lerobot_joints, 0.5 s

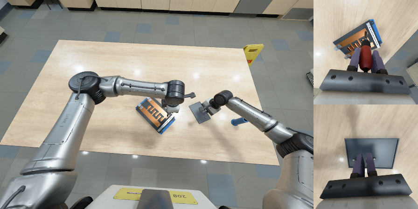R joints 50 55 -76 95 84 -72 -92, 446 -306 47, -18 25 -95, 80 60 0, 10. L joints 77 10 -91 105 76 -90 14, 406 -58 205, 0 -1 -100, -99 -15 0, 30. Torso joints 372. Base. Camera 216 3 735, 36 2 -93, 5 -100 0
{"right_j1.pos": 49.6, "right_j2.pos": 55.5, "right_j3.pos": -75.9, "right_j4.pos": 94.8, "right_j5.pos": 84.4, "right_j6.pos": -72.1, "right_j7.pos": -92.0, "right_grip.pos": 11, "left_j1.pos": 76.5, "left_j2.pos": 10.2, "left_j3.pos": -90.6, "left_j4.pos": 105.1, "left_j5.pos": 76.3, "left_j6.pos": -90.3, "left_j7.pos": 13.8, "left_grip.pos": 32, "t1.pos": 371.7, "forward.pos": 0.0, "left.pos": 0.0, "turn_left.pos": 0.0}

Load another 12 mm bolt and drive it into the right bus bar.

{"right_j1.pos": 49.6, "right_j2.pos": 55.5, "right_j3.pos": -75.9, "right_j4.pos": 94.8, "right_j5.pos": 84.4, "right_j6.pos": -72.1, "right_j7.pos": -92.0, "right_grip.pos": 11, "left_j1.pos": 76.1, "left_j2.pos": 10.2, "left_j3.pos": -90.9, "left_j4.pos": 104.9, "left_j5.pos": 75.8, "left_j6.pos": -90.0, "left_j7.pos": 13.6, "left_grip.pos": 0, "t1.pos": 371.7, "forward.pos": 0.0, "left.pos": 0.0, "turn_left.pos": 0.0}
